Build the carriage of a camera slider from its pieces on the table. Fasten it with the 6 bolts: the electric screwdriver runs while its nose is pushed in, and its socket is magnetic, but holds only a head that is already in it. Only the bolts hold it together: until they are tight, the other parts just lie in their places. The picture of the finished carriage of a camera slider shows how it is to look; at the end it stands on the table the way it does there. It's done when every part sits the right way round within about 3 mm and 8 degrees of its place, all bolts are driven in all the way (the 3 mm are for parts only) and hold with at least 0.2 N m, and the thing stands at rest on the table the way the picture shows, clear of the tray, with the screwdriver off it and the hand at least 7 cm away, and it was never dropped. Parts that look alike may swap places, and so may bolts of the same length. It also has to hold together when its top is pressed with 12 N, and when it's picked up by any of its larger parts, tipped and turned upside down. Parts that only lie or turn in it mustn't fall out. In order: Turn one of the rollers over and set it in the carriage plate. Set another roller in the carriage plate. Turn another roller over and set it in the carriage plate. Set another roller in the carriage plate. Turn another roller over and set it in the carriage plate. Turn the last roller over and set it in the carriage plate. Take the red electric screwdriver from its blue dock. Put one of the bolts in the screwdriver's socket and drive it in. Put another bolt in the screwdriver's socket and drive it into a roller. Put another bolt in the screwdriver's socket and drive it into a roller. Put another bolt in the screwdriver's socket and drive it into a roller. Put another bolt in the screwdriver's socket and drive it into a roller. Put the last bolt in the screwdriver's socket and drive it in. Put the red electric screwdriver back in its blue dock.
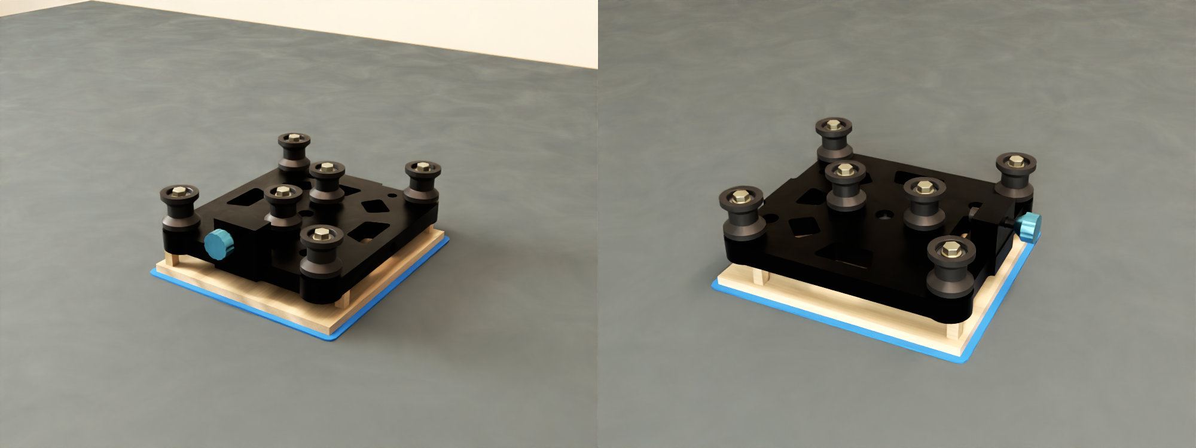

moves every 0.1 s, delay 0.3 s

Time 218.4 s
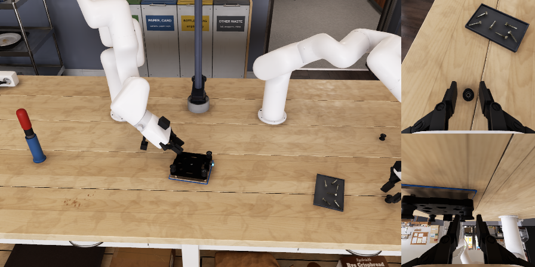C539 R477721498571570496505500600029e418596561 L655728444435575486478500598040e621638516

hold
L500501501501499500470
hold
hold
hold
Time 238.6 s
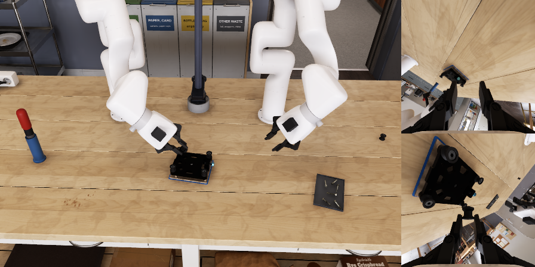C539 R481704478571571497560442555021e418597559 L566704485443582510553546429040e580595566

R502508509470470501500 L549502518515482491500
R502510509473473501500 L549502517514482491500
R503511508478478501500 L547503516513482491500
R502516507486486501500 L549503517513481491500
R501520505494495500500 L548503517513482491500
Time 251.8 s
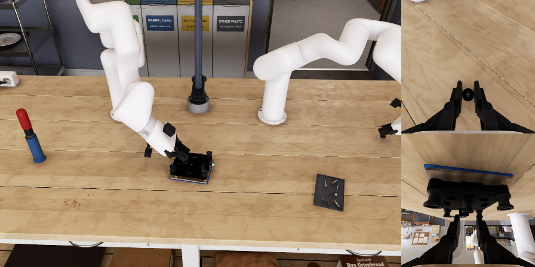C539 R483715485571571496507498600029e419597557 L681722527453571552574499568020e620629521

R492490490530530499500 L450489482492508508500
R492492490531530498500 L450494483491508509500
R493493490531530498500 L450496483490509509500
R493495491530530499500 L451497482489509509500
R493495491531531499500 L450497480487511510500
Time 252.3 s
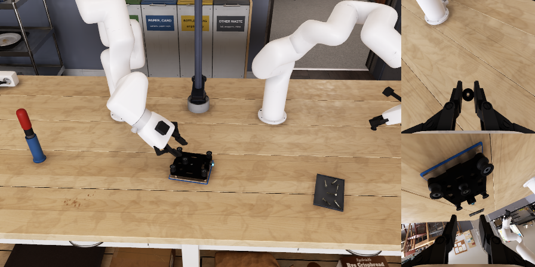C539 R479706479570571496550454574040e417597560 L661710519451572549580514559020e605614527

R493495491530530498500 L452498483487511510500
R493496491531531499500 L450497482486512511500
R493496491531531499500 L450497482485512511500
R494497491531531499500 L451496482484512511500
R492497490531531499500 L451496482484513511500
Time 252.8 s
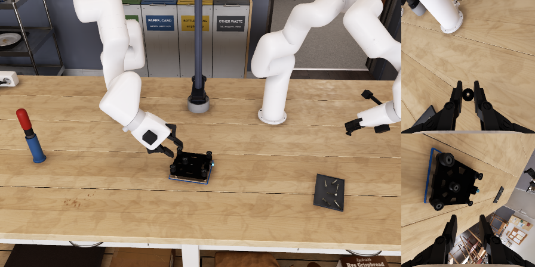C539 R475704474571571497571429502040e417597558 L634708510447573544584540536020e595604536

R493497491530530498500 L452497482483513510500
R491496489529530498500 L452497483483513510500
R493496489530530499500 L452497484482514510500
R493495487529529499500 L451498483481514510500
R494497488526525499500 L452498482481514509500
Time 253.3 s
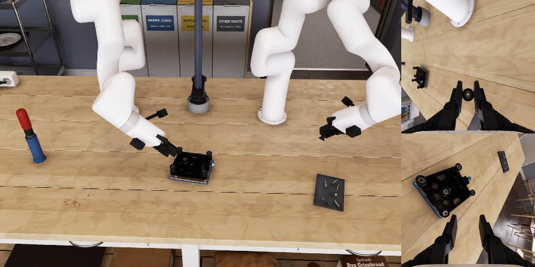C539 R471702470571571497548449428040e416597556 L607706500442574535579562500020e587599546

R496497488522522499500 L453497482481514509500
R502495489517517499500 L451497482481514508500
R507497492512512499500 L452497482481513508500
R510498496506506500500 L452497482481513507500
R510499498502502500500 L453497483481513507500
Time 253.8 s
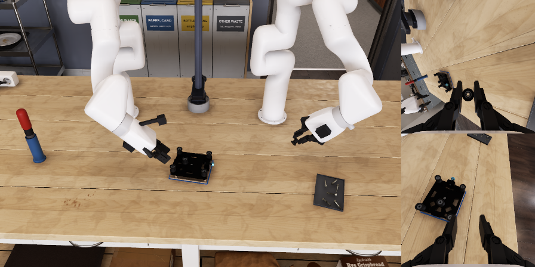C539 R468700463571571497504492400040e416598552 L581705491438574526561567457020e582597553

L451496483481513506500
L451496482481513505500
R500500500 L452497481482512505500
L451498482482512505500
L451497482483511504500
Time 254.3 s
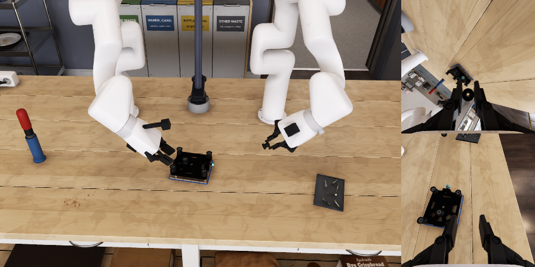C539 R472699462571570498496501400040e417599551 L554703481434574517537552423020e578596556

L450497481484510504500
L450496480484509503500
L451496481485509503500
L450496481486508502500
L453498482488507502500
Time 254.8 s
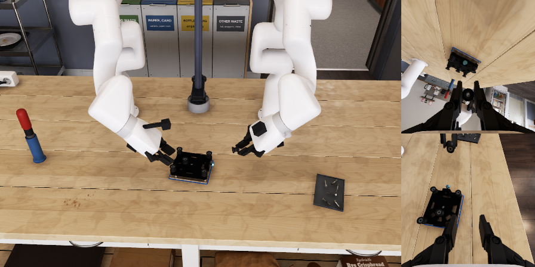C539 R472699462571570497496500400040e417599551 L527702472432572510515527405020e574597552

L454498485490506502500
L463498487492504501500
L468498491494503501500
L472499494496502501500
L480500497
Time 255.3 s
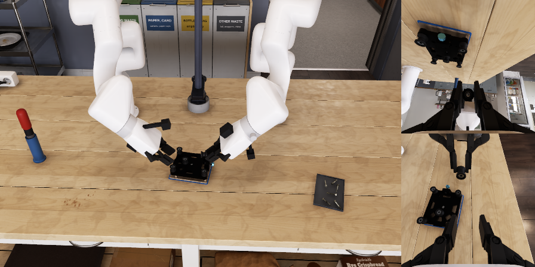C539 R472699462571570497496500400040e417599551 L502700463430571504500505400020e569599544

L487500499
L494500499
hold
hold
hold
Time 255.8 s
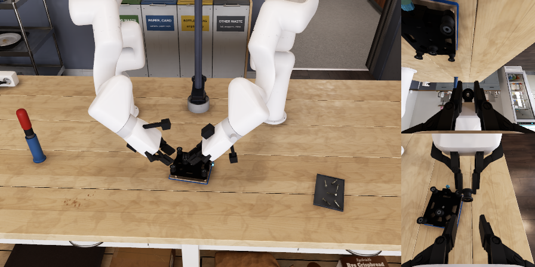C539 R472699462571570497496500400040e417599551 L490700461429571502497501400020e566601541

L500500500
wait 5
R503499500
R507499500
R512500501
R512500500
R512499500
R510499499
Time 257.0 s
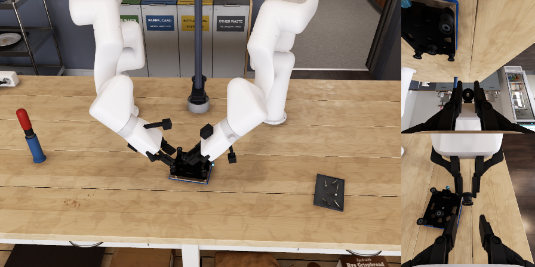C539 R474699462571570497496500400040e418599551 L490700461429571502497501400020e566601541

R509501500
R506500500
hold
hold
R500500500500500500470
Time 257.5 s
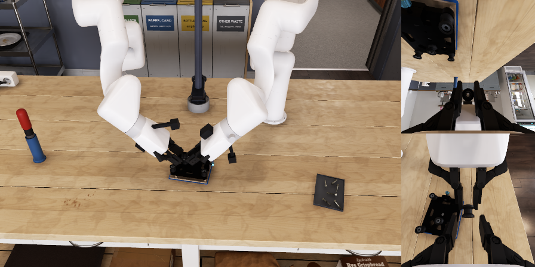C539 R479699462571570498496501400040e419599550 L490700461429571502497501400020e566601541

hold
hold
hold
hold
hold
hold
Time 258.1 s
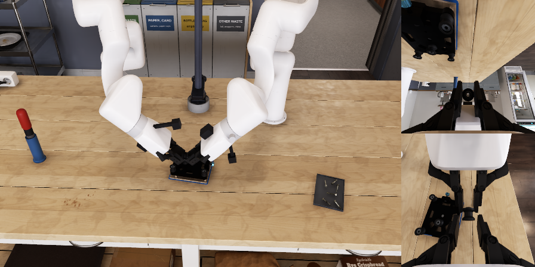C539 R480699462571570498496501400023e419599550 L490700461429571502497500400020e566601541

hold
hold
hold
hold
hold
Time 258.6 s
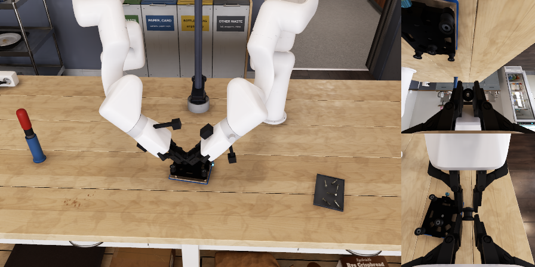C539 R480699462571570497496500400021e419599550 L490700461429571502497501400020e566601541

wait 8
L500500500500500500519
hold
hold
L500500500
L500500500500500500477
R499501503499499500500 L507500500
R500503508497496501500 L517500500500500500473
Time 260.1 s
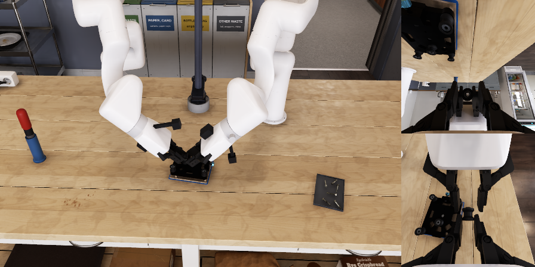C539 R480699462571570498496501400021e419599550 L490700461429571502497500400039e566601541

R503504511490487501500 L531501499497502498500
R507504512481475501500 L542502500494506497500
R507504511476468501500 L548502500491510495500
R508504510474464500500 L552505501489513493500
R507503508474463499500 L552505503487517492500
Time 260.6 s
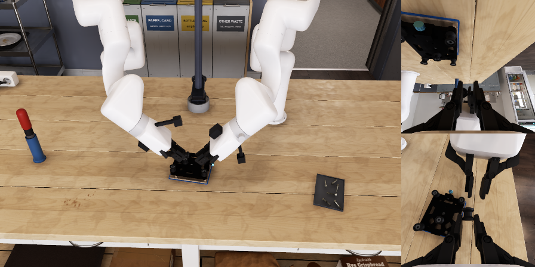C539 R481700466570571501516485403021e419599551 L503700461431572502493496400012e569599544

R506503508474463498500 L554506502485519491500
R506502507474463497500 L552505502484522490500
R506503507474462496500 L553505502484524488500
R505502506475462494500 L551505502485525488500
R505502507475462493500 L550506503486527488500
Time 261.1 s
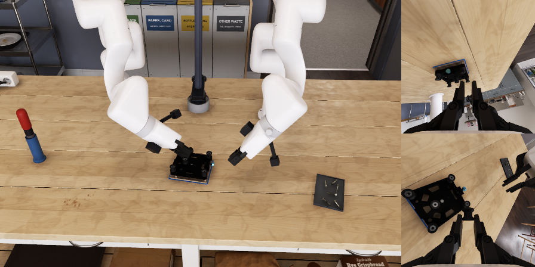C539 R485702470567573513569445452021e420600548 L531703462444583501460474412012e574597550

R506503507475462492500 L550506503487528488500
R506502506475463492500 L549504502487528487500
R504503506476463491500 L549504502489528487500
R505502507477462489500 L549504502491529488500
R504504506477462488500 L551505502492529488500
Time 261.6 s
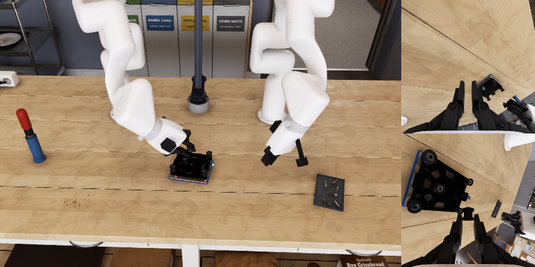C539 R488704473563574524565432534021e421602544 L559706464464593501418469452012e577596555

R505503506478463487500 L550505502493527488500
R506503507478462486500 L552505503495526489500
R505505507478463485500 L551504502496525490500
R505506506479464484500 L547504502498521491500
R507507507480464484500 L543504502499517492500
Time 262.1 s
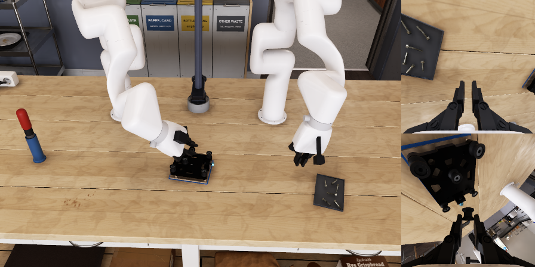C539 R491705477558573536504453588021e421604539 L587709465485599500401485505012e579596556

R506507507482466484500e504507490 L536503501499513494500
R505509506484471485500 L530502501499508496500
R505515506489480490500 L522501501500505497500
R505520505495491495500 L516501501500503498500
R503519503499498498500 L508500500
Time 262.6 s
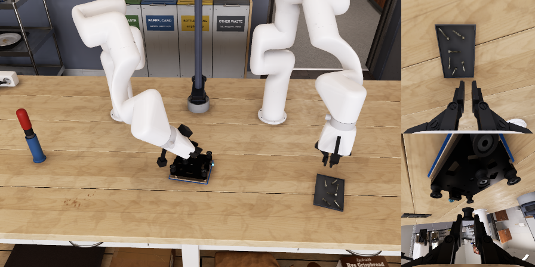C539 R494709481553571546439494579021e422608534 L609710466498600500406498534012e581597553

R500515501
R500508501 L500500500500501500500
R500503500
hold
hold
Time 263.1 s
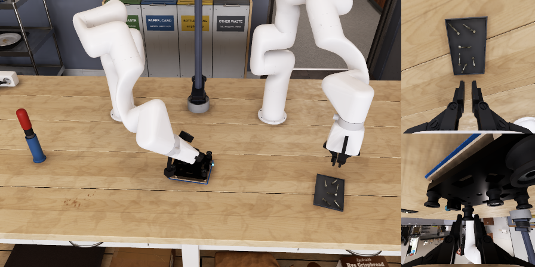C539 R495717482553570548433501574021e423611530 L613711466499600500407499537012e582597552

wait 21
R500501500
R499503500
R499505500
R499505499
R499505499
R499505499
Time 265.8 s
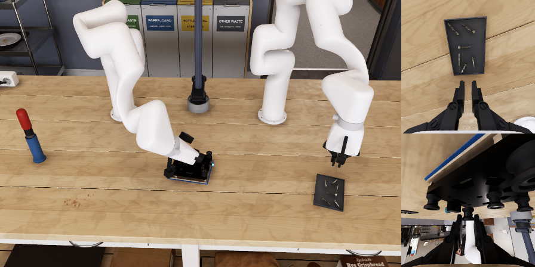C539 R495718482553570548433501574021e423611529 L613711466499600500407499538012e582597552

R499505500
R500504500
R500504500
R500504500
R500500500
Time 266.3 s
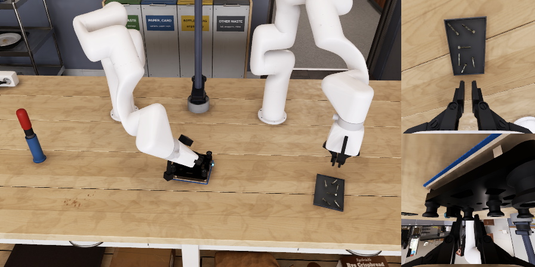C539 R495721482553570547433501574021e423612528 L613711466499600500407499538012e582597552

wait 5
R500500500500500500514
R500500500500500500508
hold
hold
hold
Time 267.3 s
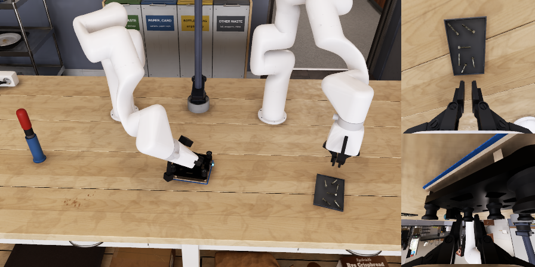C539 R495721482553570547433501574022e423612528 L613711466499600500407499538012e582597552

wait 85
R500497500500500500503 L500501499500498500504
R500488500 L498503495501492501500
R497478500500501501536 L497505490501483503500
R488469501502504503500 L496506487502474504500
R476467503505507505500 L496507487504467504497
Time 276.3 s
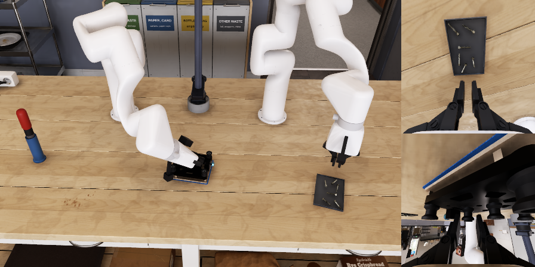C539 R495720482553570548433500574029e423612529 L613711466499600500406499535012e582597551

R463469502507513508500 L495507488505462505500
R457476505509517510500 L496507489505460505494
R455482505511519512500 L497507489506459504500
R453485506512522513500 L495509489508459504500
R455487505513524513500 L497510491508461504500
